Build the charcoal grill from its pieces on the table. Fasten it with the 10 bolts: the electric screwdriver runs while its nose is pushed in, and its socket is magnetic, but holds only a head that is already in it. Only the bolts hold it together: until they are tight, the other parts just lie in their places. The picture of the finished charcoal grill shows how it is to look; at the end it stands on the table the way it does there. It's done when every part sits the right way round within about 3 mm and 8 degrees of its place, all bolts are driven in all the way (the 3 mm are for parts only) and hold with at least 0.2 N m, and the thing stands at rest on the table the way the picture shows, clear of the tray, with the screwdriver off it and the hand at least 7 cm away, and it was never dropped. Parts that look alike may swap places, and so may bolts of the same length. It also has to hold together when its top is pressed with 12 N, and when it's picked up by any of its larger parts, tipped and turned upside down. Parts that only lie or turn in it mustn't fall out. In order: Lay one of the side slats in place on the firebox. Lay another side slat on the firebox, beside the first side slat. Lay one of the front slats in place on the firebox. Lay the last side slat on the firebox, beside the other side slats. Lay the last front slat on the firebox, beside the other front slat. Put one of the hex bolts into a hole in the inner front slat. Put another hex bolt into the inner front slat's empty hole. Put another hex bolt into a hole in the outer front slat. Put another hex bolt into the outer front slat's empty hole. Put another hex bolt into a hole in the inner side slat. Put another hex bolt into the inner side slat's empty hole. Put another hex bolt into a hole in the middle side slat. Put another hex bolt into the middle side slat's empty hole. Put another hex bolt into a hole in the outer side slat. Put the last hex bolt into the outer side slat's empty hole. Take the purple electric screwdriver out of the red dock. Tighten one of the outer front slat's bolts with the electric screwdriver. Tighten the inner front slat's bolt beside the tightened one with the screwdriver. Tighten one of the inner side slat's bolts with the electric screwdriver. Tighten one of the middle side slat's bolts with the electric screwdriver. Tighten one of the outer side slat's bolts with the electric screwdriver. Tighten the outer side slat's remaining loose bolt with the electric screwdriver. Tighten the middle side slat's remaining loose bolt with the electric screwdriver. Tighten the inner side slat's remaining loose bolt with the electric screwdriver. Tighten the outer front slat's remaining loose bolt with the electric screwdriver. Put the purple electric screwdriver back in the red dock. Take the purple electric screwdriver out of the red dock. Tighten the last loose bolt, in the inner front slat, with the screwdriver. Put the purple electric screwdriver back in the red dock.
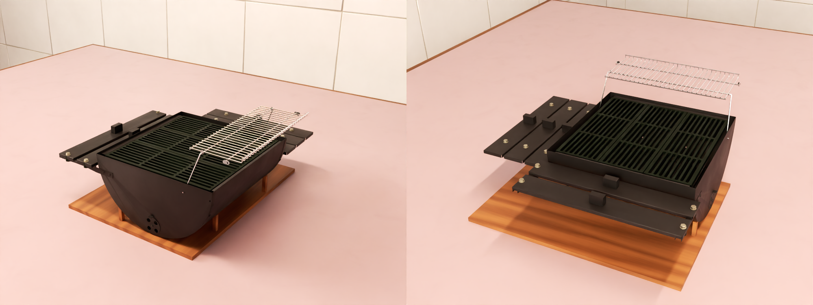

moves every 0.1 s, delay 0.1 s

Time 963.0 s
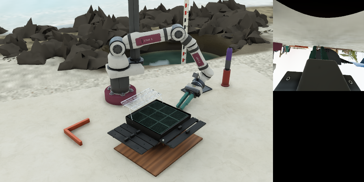C528 R549687560436544437571502429014

R501490501521495508500
R501493501528492509500
R501494500533489508500
R501495500536487506500
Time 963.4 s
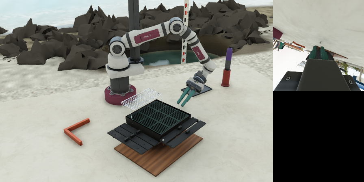C528 R550683560436556448575532443014

R500496500536486504500
R500496500535484501500
R500496500534482497500
R500496500532480493500
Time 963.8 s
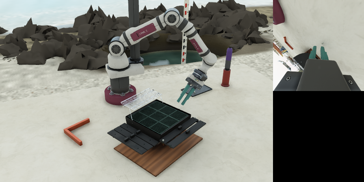C528 R550682560444577470582555486014

R499497500529479490500
R499498500526478487500
R500498500522477485500
R500498500516478484500
